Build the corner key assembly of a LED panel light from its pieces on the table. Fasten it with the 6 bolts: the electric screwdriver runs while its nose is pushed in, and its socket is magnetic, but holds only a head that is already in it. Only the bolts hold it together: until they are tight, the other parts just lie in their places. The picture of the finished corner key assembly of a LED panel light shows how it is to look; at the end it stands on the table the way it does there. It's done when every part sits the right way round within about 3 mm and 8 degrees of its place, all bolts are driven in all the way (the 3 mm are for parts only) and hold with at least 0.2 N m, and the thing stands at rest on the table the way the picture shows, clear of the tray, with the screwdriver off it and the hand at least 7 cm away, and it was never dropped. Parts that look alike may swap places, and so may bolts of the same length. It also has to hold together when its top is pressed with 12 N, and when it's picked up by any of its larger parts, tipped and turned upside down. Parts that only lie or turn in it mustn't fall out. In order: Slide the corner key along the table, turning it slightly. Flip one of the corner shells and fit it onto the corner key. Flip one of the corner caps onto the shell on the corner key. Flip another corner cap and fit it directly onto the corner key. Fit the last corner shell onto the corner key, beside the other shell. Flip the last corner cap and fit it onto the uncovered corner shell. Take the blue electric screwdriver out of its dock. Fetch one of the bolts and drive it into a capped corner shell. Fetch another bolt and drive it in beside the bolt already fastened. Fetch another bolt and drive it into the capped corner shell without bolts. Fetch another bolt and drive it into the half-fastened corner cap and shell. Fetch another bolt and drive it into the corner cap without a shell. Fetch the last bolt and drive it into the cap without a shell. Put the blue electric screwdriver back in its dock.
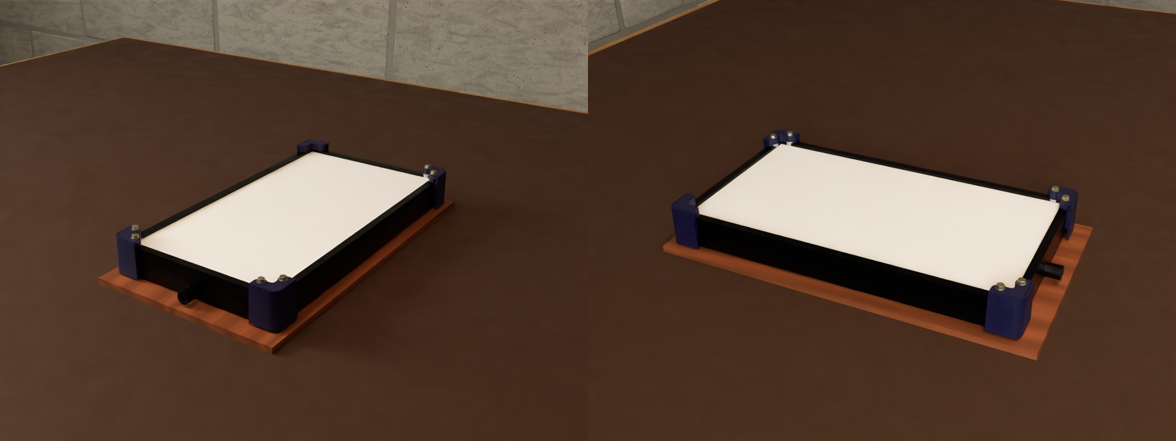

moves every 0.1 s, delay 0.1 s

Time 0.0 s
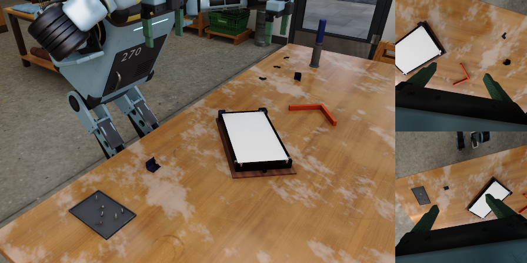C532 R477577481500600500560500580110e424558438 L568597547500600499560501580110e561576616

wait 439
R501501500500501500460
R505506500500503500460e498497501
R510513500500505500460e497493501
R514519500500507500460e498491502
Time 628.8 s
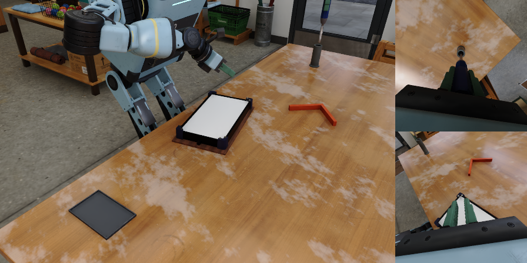C532 R529621527570564530539500408016e426568471 L644597646500600499525501597030e584565689

hold
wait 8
L499502500
L498508500
L498516500
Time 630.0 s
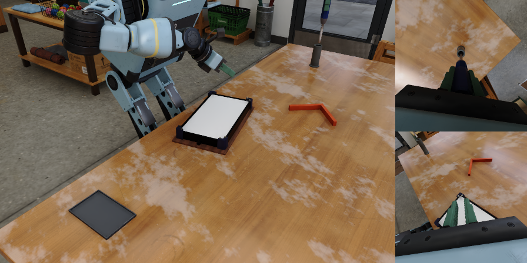C532 R529621527570564530539500408016e426568471 L644597646500600499525501597030e584565689

L499522500
L500526499
L500529500
L500529500
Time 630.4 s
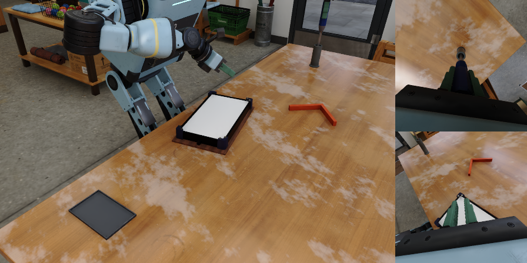C532 R529621527570564530539500408016e426568471 L644609646500600499525501597030e583570692

L499527500
L499522500
L500516501
L500512500
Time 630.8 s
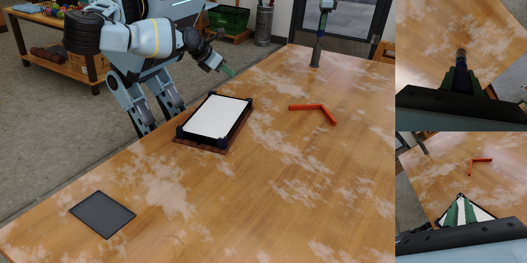C532 R529621527570564530539500408016e426568471 L643619646500600499525501597030e582573693

L500509500
L500506500
L499504500
L499502500
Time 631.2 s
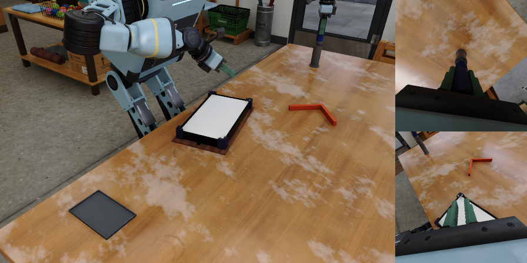C532 R529621527570564530539500408016e426568471 L644624646500600499525501597030e582574693

L500501500
hold
L500500500
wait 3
L500501500500500500526
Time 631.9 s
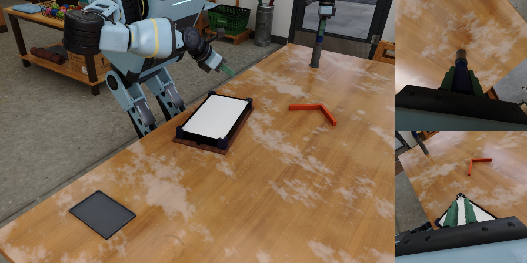C532 R529621527570564530539500408016e426568471 L643625646500600499525501597030e582574693

hold
hold
hold
hold
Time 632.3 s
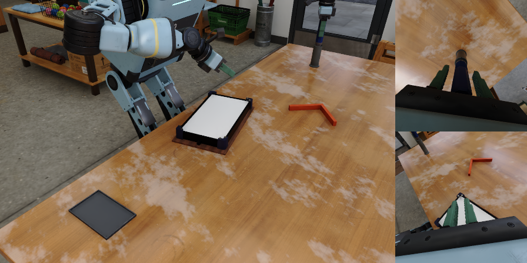C532 R529621527570564530539500408016e426568471 L643625646500600499525501597056e582574693

hold
L500498500
L500492501
L500486501
L500479501e500491500
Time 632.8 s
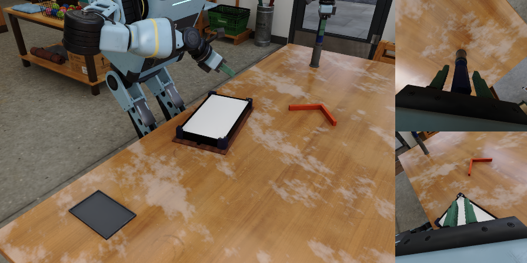C532 R529621527570564530539500408016e426568471 L643623646500600499525501597056e582574693

L500474500
L500468499
L500468499
L500473500
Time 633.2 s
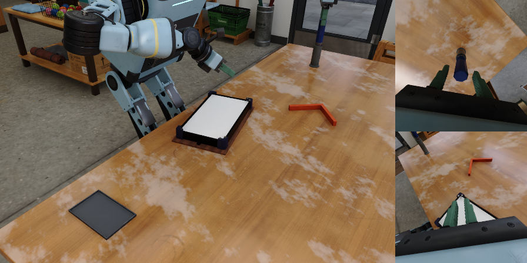C532 R529621527570564530539500408016e426569471 L643610646500600499525501597056e583570692

L500480500
L500486500
L500491500
hold
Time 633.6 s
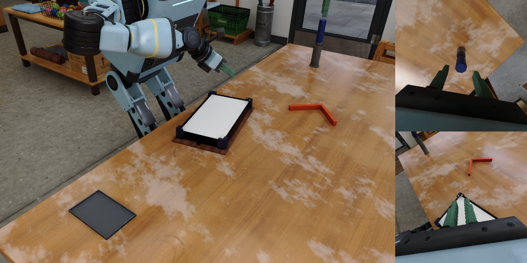C532 R529621527570564530539500408016e426568471 L643602646500600499525501597056e583568691

hold
hold
hold
hold
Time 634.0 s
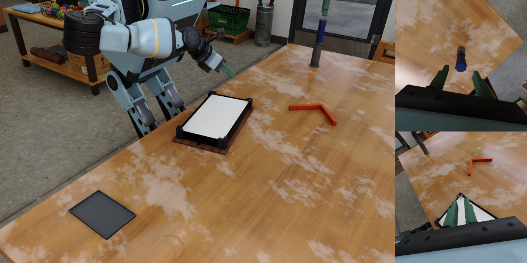C532 R529621527570564530539500408016e426569471 L643602646500600499525501597056e583567691

hold
hold
hold
hold
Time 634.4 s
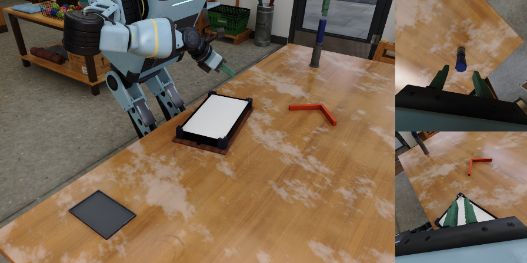C532 R529621527570564530539500408016e426568471 L643602646500600499525501597056e583567691

done
